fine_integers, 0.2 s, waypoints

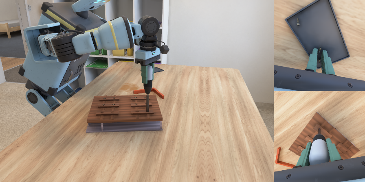R 593 -374 974, 0 0 -100, -34 -94 0, 36. L 427 400 777, 0 0 -100, 10 -99 0, 12. Base. Camera 779 -1251 1286, -24 89 -38, 97 25 -1
59291,-37434,97352,30934,-5419,43,3600,42657,40012,77723,-31345,-1589,20,1201,0,0,0

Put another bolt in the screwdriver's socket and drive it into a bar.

59311,-37506,96665,30903,-5424,-31,57,42560,39996,77623,-31339,-1580,50,1201,-12,-15,0
